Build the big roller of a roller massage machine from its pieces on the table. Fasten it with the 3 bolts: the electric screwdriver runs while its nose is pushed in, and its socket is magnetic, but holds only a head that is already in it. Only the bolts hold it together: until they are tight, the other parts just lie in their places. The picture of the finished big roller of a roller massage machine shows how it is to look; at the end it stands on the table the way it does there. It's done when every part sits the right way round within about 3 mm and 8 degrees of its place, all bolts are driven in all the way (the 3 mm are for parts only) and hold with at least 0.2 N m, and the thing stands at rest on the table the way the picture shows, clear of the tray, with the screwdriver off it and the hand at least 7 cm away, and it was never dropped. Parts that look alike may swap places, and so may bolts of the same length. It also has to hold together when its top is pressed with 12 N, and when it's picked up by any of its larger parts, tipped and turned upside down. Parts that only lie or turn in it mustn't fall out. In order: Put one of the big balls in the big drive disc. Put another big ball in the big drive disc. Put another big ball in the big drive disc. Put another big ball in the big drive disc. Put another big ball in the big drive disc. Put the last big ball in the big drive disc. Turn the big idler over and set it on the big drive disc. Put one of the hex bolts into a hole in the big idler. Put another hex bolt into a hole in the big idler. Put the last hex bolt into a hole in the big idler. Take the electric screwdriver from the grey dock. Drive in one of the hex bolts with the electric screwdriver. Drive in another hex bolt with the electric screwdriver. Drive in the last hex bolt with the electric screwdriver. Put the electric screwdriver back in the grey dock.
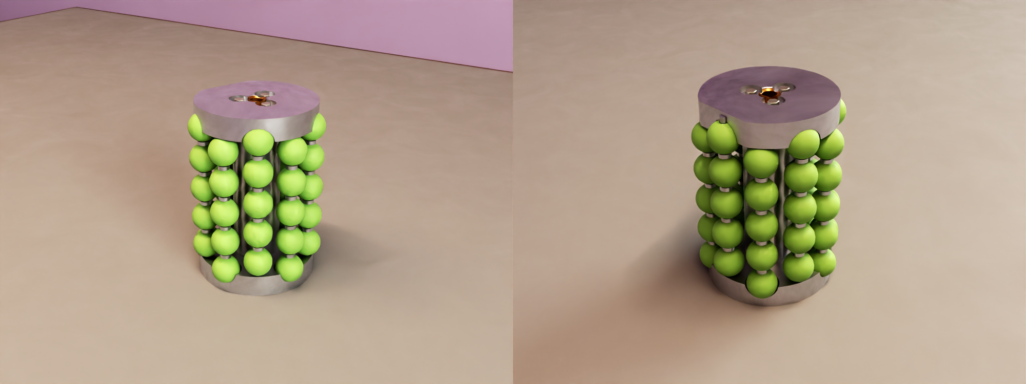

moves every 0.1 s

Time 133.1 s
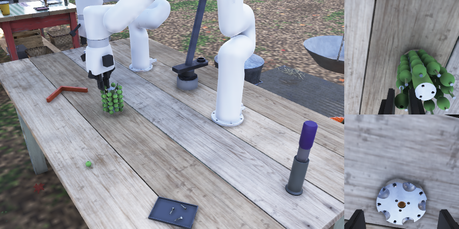C530 R373648713500600500426500568085e478573721 L433628528500600500564500577017e530523527

hold
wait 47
L500501500
hold
L500503500
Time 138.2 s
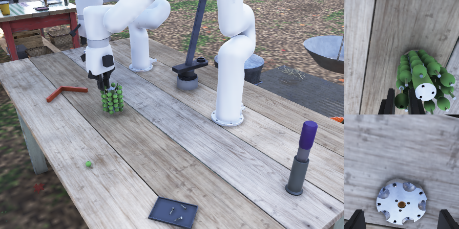C530 R373648713500600500426500568085e478573721 L433628528500600500564500577017e530523527

L500503500
L500504500e498501505
L500504500
L500504501
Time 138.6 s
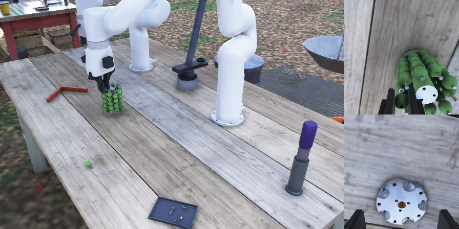C530 R373648713500600500426500567085e478573721 L433630528500600500564500577017e529523528

L500503500500500500514
L500502500500500500505
hold
hold
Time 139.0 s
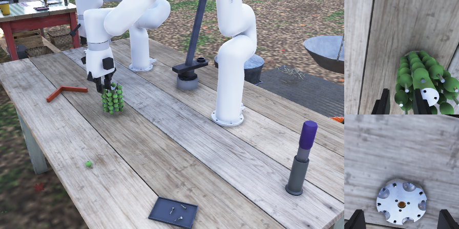C530 R373648713500600500426500568085e478573721 L433631528500600500564500577031e529523529

L500500500
hold
L500499500
L500492500
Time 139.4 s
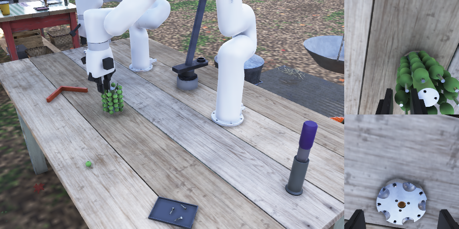C530 R373648713500600500426500567085e478573721 L433631528500600500564500577022e529523529

L500483498500499500508
L499478488500496500500
L499482475500492500500
L499493461501490500500
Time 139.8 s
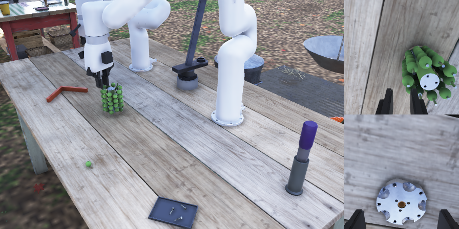C530 R373648713500600500426500568085e478573721 L433623523500600499559501581022e532522526

L500506454501490500500
L501514450500489500500
L500515451500489500500
L500516450500490500500
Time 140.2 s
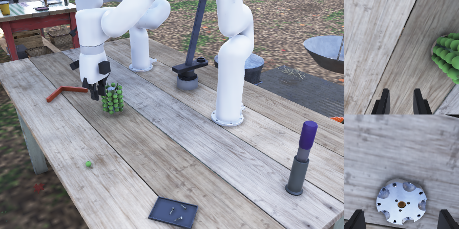C530 R373648713500600500426500568085e478573721 L433627503500600500546500589030e528523524

L501517449500490500500
L501516450500490500500
L501516449499490500500e478511498
L501515449499490500500
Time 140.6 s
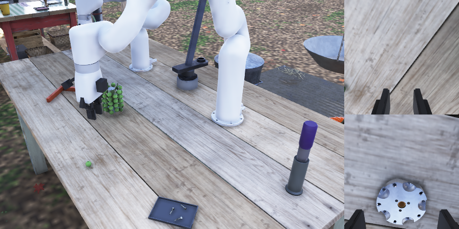C530 R373648713500600500426500567085e478573721 L433634482501600500533500595030e519527523

L501515450500490501500
L501515451500490501500
L501516452500490500500
L501517452500490500500
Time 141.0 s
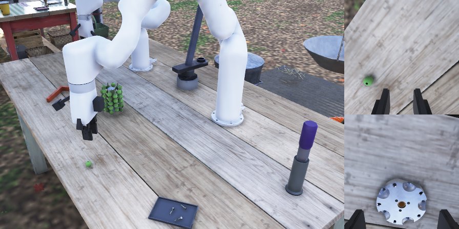C530 R373648713500600500426500568085e478573721 L433640461500600500518500598030e509533518

L503517453500490500500
L501517469499493501500e483516490
L499518487499496501500
L498513498
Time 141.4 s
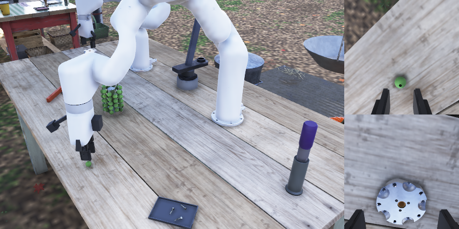C530 R373648713500600500426500568085e478573721 L434648447500600500508500600030e502540513

hold
L500500500
L500501502500500500500
hold
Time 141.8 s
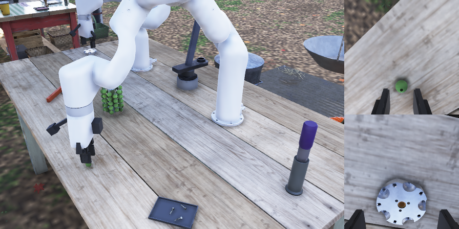C530 R373648713500600500426500567085e478573721 L434649447500600500507500600030e501540513

hold
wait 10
L499505500
L499512500
L499516500
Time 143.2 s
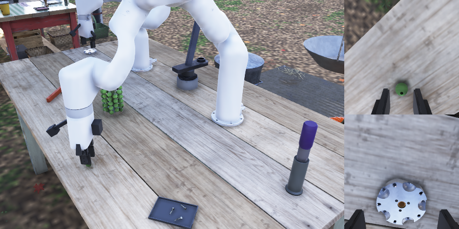C530 R373648713500600500426500568085e478573721 L434652447500600500507500600030e500541513

L499515499
L500509499
hold
hold
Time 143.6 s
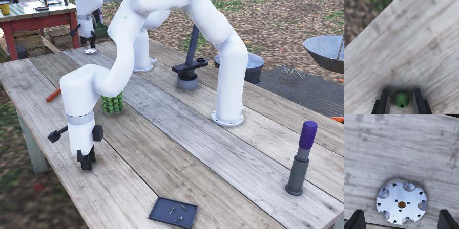C530 R373648713500600500426500567085e478573721 L434656447500600500507500600030e499543512

L499499500500500500479
hold
L500500500
hold
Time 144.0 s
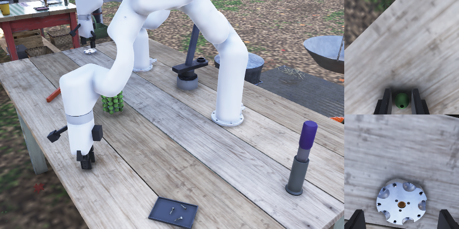C530 R373648713500600500426500567085e478573721 L433656447500600500507500600021e499543512

hold
hold
hold
hold
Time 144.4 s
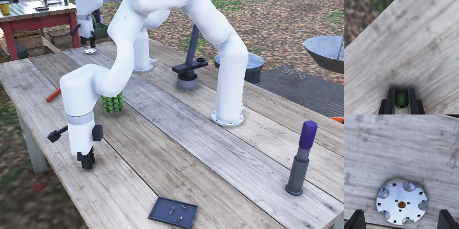C530 R373648713500600500426500568085e478573721 L433656447500600500507500600016e499543512

hold
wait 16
L500493500
L499484500500499500500
L500474508501496500500
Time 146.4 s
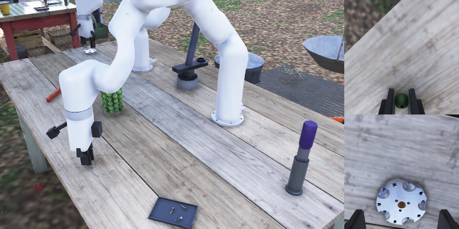C530 R373648713500600500426500568085e478573721 L433651447500600500506500600016e500542513

L504471523502492500500
L505472537501490500500
L506478546501490500500e525479523
L507483551502490499500
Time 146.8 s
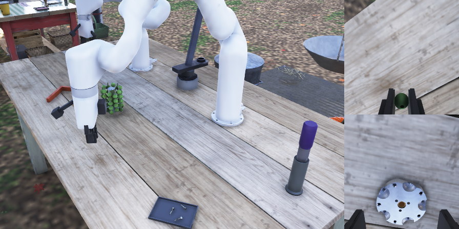C530 R373648713500600499426500568085e478573721 L436641463499600502492498600016e510533520

L507484551501489499500
L506483552501489499500
L507483552502490499500
L506482550502490500500
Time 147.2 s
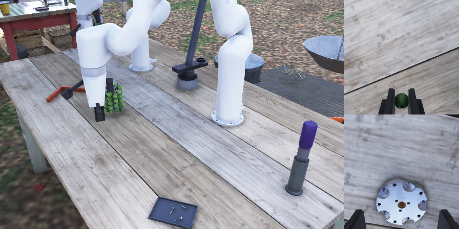C530 R373648713500600499426501567085e478573721 L438633485499600504476496597016e523525524

L505483551502490500500
L505484552501490500500
L506484550501490500500
L506485551502490500500
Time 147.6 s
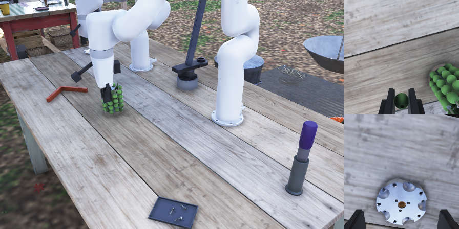C530 R373648713500600499426501568085e478573721 L441627506497600505462494592016e536521521

L505486551502490500500
L505488549501490500500
L506493546502490500500
L505503531502492500500
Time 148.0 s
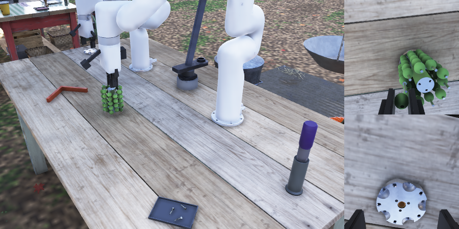C530 R373648713500600500426501568085e478573721 L443623526496600507449492586016e543519518

L502510513501495500500
L501512501
hold
hold
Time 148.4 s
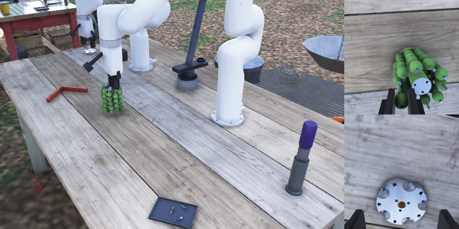C530 R373648713500600500426500568085e478573721 L443626528496600507447492584016e541519519

hold
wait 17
L500501500
hold
L500502499
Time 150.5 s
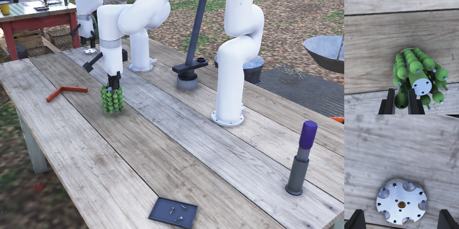C530 R373648713500600500426500568085e478573721 L443626528496600507447492584016e541519520

L500501499
hold
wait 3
L500501500
hold
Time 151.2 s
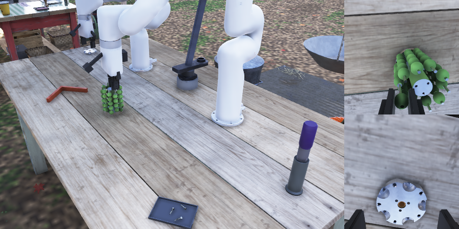C530 R373648713500600500426500568085e478573721 L443627527496600507447492584016e541520520

hold
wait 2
L500501500
L500502500
L501503500
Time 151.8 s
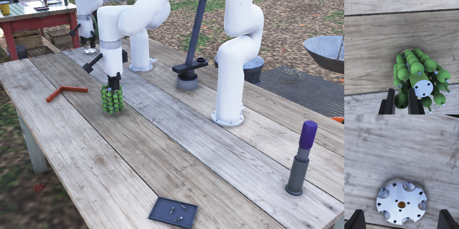C530 R373648713500600500426500568085e478573721 L443627527496600507447492584016e541520520

hold
L501502500
hold
hold
